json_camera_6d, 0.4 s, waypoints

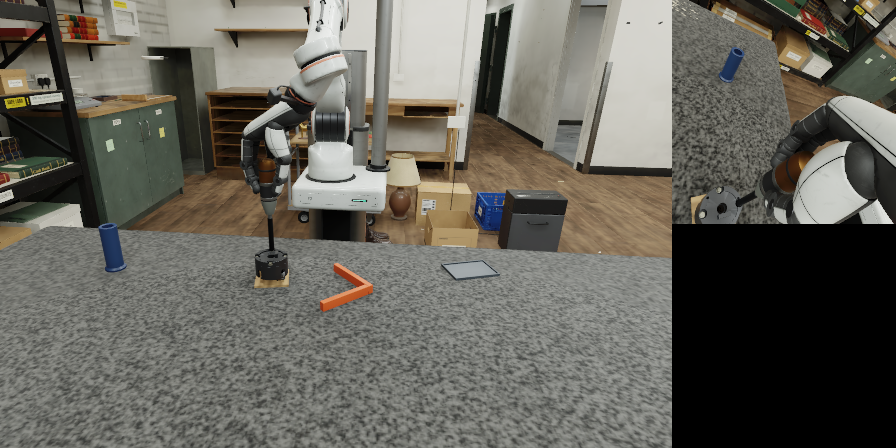R -148 -84 950, 0 93 37, -81 -22 55, 28, tips 22 44 175, 33 94 178, 9 94 177, -14 61 79, -31 59 72. Base. Camera 487, 1 -93 -36
{"arm": {"position": [-0.148, -0.084, 0.950], "rotation": [-0.593, 0.296, -0.749, -0.805, -0.216, 0.552], "gripper": 0.028, "thumb": [0.022, 0.044, 0.175], "index": [0.033, 0.094, 0.178], "middle": [0.009, 0.094, 0.177], "ring": [-0.014, 0.061, 0.079], "little": [-0.031, 0.059, 0.072]}, "base": [0.000, 0.000, 0.000]}

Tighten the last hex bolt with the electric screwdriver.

{"arm": {"position": [-0.148, -0.080, 0.952], "rotation": [-0.593, 0.299, -0.748, -0.805, -0.214, 0.553], "gripper": 0.013, "thumb": [0.024, 0.066, 0.168], "index": [0.032, 0.084, 0.176], "middle": [0.009, 0.081, 0.172], "ring": [-0.014, 0.061, 0.079], "little": [-0.030, 0.059, 0.072]}, "base": [0.000, 0.000, 0.000]}
